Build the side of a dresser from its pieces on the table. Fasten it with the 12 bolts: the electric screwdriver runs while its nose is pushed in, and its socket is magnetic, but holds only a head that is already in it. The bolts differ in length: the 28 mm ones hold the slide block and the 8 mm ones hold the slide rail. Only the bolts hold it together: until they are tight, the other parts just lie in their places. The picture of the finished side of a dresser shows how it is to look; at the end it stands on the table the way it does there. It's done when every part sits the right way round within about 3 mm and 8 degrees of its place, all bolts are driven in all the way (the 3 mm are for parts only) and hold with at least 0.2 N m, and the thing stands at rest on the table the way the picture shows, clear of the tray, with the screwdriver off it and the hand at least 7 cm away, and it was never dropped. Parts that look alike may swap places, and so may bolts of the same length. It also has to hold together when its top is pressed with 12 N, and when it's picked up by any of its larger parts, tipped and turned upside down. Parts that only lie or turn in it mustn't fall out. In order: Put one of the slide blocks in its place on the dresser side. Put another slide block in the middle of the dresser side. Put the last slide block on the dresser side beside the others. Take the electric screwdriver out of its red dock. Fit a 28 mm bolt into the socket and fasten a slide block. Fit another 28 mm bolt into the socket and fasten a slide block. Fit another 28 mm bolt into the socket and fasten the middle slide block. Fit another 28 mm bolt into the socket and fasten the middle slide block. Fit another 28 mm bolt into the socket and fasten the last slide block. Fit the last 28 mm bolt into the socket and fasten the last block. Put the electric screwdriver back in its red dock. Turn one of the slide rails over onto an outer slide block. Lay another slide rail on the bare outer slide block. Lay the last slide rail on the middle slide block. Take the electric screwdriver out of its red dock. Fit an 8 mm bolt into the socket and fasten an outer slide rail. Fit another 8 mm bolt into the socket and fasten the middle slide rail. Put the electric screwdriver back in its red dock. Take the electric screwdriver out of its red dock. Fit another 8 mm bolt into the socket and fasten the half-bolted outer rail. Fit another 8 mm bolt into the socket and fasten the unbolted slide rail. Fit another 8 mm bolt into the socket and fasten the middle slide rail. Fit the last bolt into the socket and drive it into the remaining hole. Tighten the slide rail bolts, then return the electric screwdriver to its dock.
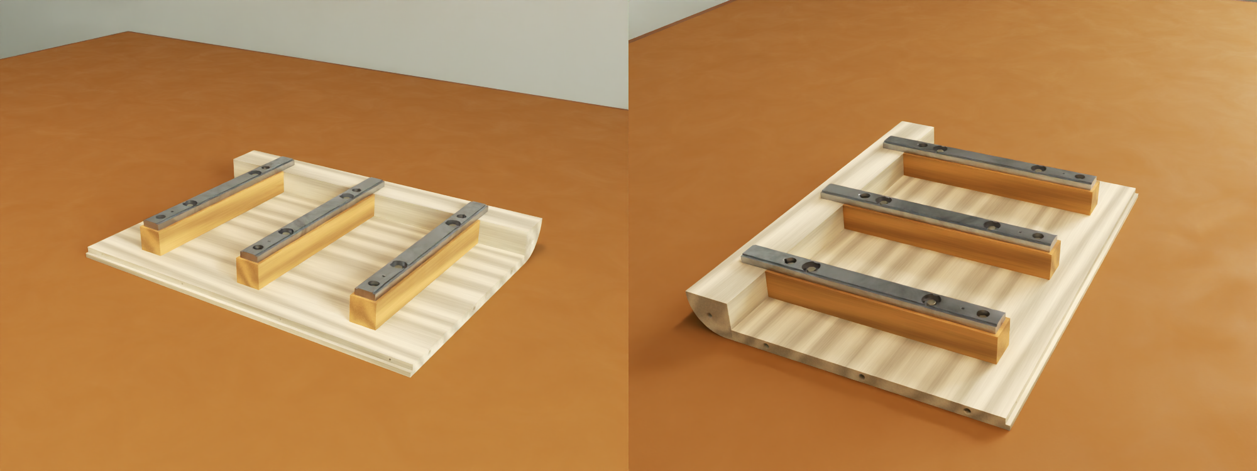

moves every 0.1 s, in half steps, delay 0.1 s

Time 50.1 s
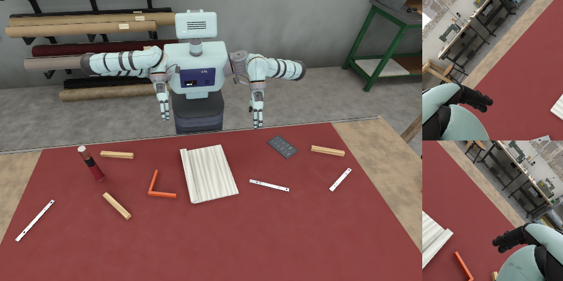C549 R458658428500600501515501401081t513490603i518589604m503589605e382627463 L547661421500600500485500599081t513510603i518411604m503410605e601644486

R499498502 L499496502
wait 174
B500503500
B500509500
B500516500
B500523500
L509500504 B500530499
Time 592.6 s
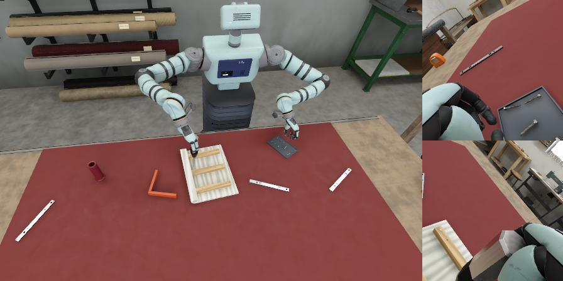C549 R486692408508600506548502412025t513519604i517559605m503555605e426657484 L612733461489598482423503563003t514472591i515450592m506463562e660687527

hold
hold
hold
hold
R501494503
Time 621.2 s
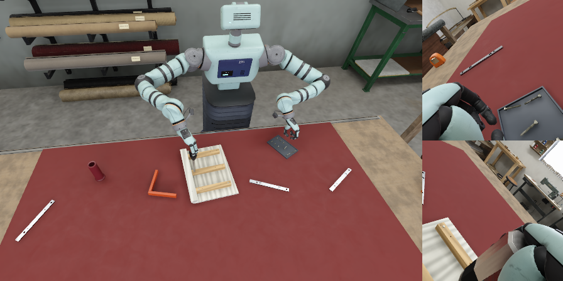C549 R484700411512599498548493412027t513519604i518558605m503557605e421668489 L612733461489598482423503563003t514472591i515450592m506463562e660687527

R474510543473500486500
R478514545473500486500m500489496
R478512543475500487500
R480506539479500488500
R489492530486500492500
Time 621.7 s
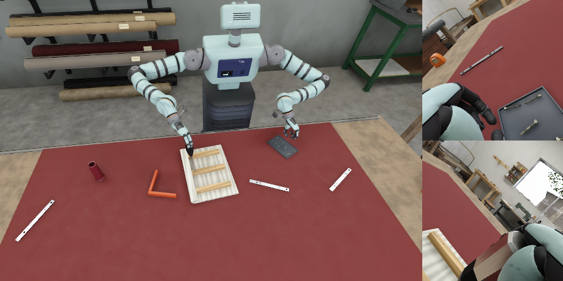C549 R478702421525593473545464418027t513518604i518558605m503556606e408666508 L612733461489598482423503563003t514472591i515450592m506463562e660687527

R495474520494500495500
R508460510503504499500
R520454505512508503500
R531456499520512505500
R541464497526518505500
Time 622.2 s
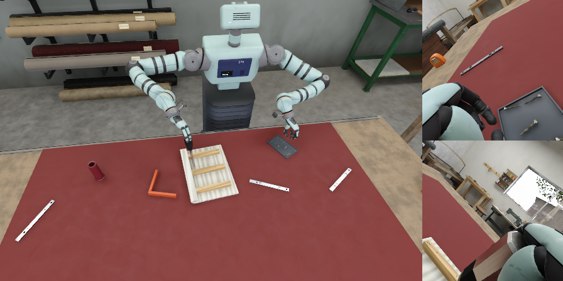C549 R479696424528591469541460418026t513518604i518557605m503556606e407662512 L612733461489598482423503563003t514472591i515450592m506463562e660687527

R546472496528522506500
R547476497527522508500
R548480495527522508500
R548484491525524507500
R547488488525524507500
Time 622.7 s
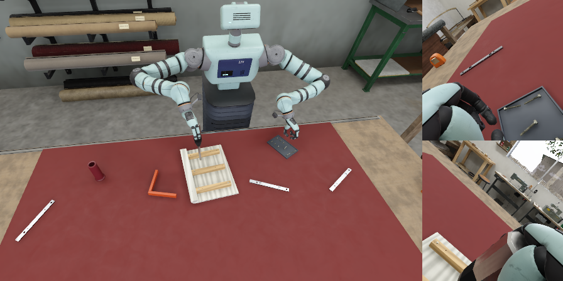C549 R490690423518598490525486404026t513518604i518557605m503555606e417664494 L612733461489598482423503563003t514472591i515450592m506463562e660687527

R545490487528522506500
R541494488527522503500t501523493
R538496489528524502500
R535498490528524502500
R531502490527524499500
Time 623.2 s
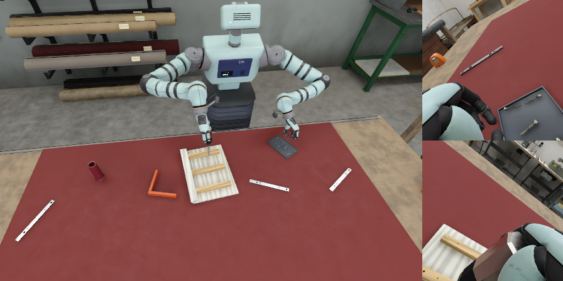C549 R502689420515598513503513401026t513518604i518558605m503556606e433660478 L612733461489598482423503563003t514472591i515450592m506463562e660687527

R529506489527524499500
R527508488528524497500
R524510491527522494500
R521512492527522494500
R520514494527524494500
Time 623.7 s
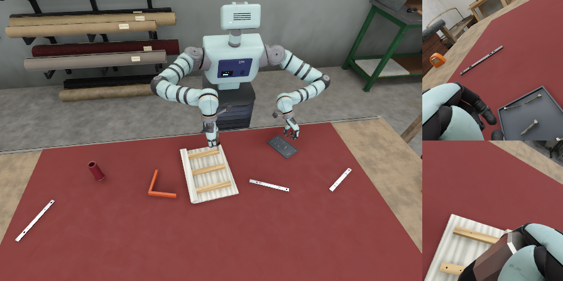C549 R510692417522591535482539410026t512518604i518558605m503556606e447657470 L612733461489598482423503563003t514472591i515450592m506463562e660687527

R520516496526524492500
R516518498525524489500
R515520500525524489500
R514522504525524489500
R515524507524524487500
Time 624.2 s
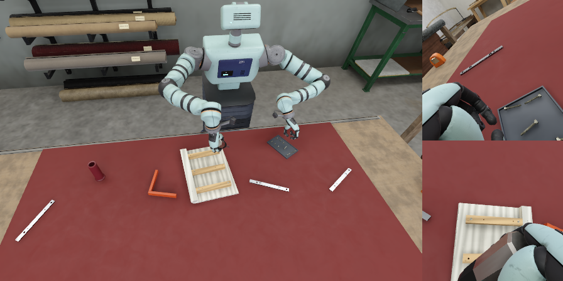C549 R516697416539577550468563429026t512518604i518558605m503556606e456658466 L612733461489598482423503563003t514472591i515450592m506463562e660687527

R515526507523522484500
R514530508523522484500
R510536511523524484500
R508544517523524484500
R507550519522522481500
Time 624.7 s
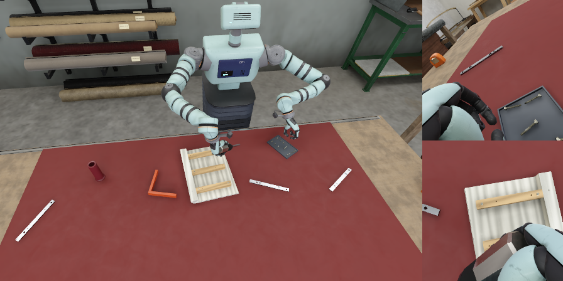C549 R521706418561558554465581453026t512518604i518558605m503556606e458665466 L612733461489598482423503563003t514472591i515450592m506463562e660687527

R507552519519522482500
R509544515516518485500
R508532512509512489500
R505516509505508494500
R502504505
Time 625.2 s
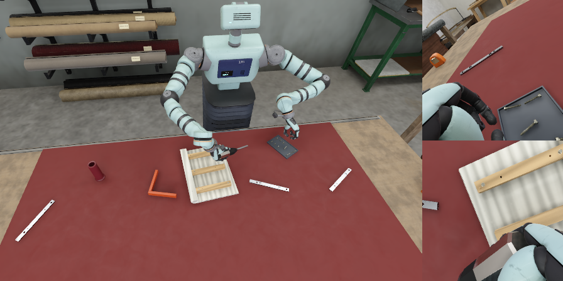C549 R525719421577539550471592473026t512518604i518558605m503556606e454675468 L612733461489598482423503563003t514472591i515450592m506463562e660687527

hold
hold
hold
hold
hold
hold
hold
hold
hold
hold
hold
hold
hold
hold
hold
Rt501522494
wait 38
Rm501489495
hold
hold
hold
hold
hold
hold
hold
hold
hold
hold
hold
hold
hold
hold
hold
hold
hold
hold
hold
hold
Ri499482494
hold
hold
hold
hold
hold
hold
hold
hold
hold
hold
L499498502
L496504498
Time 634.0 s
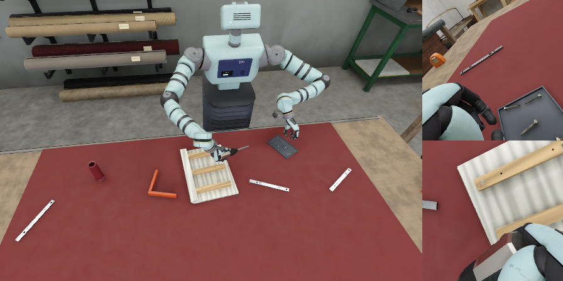C549 R525720421578538549471592475026t512518604i518558605m503555605e454676468 L612733461489598482423503563003t514472591i515450592m506463562e660687527

L494512493
L493522486500502500500
L492528479
L487534476
L486536478
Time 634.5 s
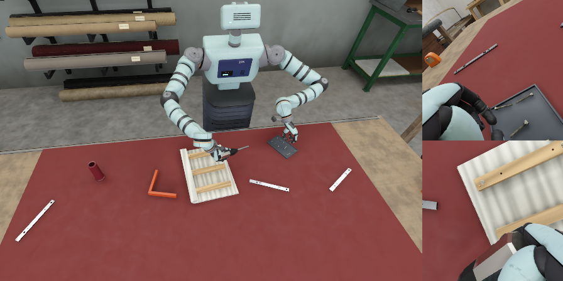C549 R525720421578538549471592475026t512518604i518558605m503555605e454676468 L611738457489598483423503564003t514472591i515450592m506463562e657691526

L490530484498502499500
L495522491
L499516497
L499510502500500500500
L498506504
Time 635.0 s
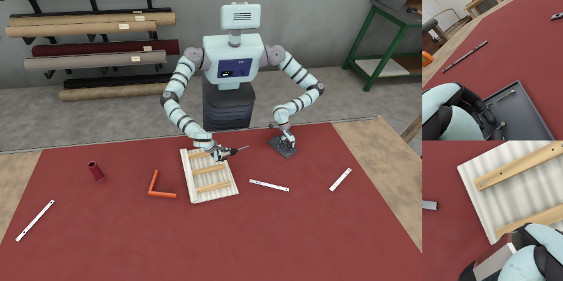C549 R525720421578538549471592475026t512518604i518558605m503555605e454676468 L608747453489598482424503565003t514472591i515450592m506463562e654696523

L499506502
hold
Lt500499501i500501500
Lt500498499i500504498
Lt501492496i501509495m500500497
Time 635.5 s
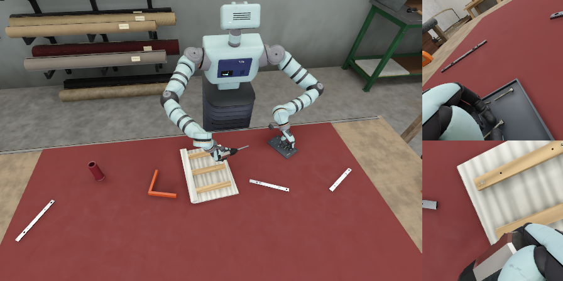C549 R525720422578538549471592474026t512518604i518558605m503555605e454676468 L608747453489598482424503565001t514471589i515451591m506463562e653697523

Lt502486493i503514492
R499494502 Lt502488495
Lt501492498i501507497m500500497
Rt500522494 Lt502490496i502509495
Lm500500497
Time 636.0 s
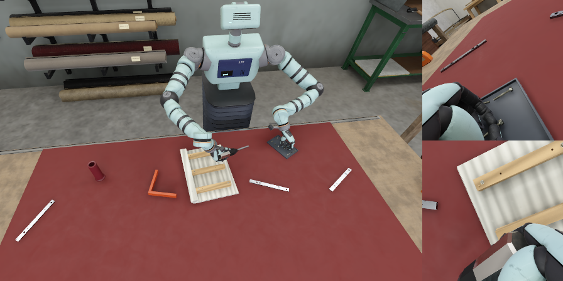C549 R525720421578538549471592474026t512518604i518558605m503555605e454676468 L608748453489598482424503565000t515467588i516456589m506463558e653697523

Rt501522494 Lt501493497i501507496m500500497
L501500503t501496499i501504498
Lt500499500i499502500m499500500
Lt500498500i498502499
L499498502t500499500m500500502
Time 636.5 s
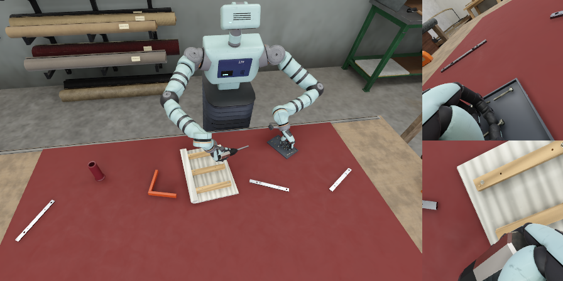C549 R525720421578538549471592475026t512518604i518557605m503556605e454676468 L608747453489598482424503565000t515467588i516456590m505463555e653697523

L500498504t500500501i500500501m500500502
L500498504m500500502
L498496504t500499500i500502500m500500502
Lt500498500
L499496502
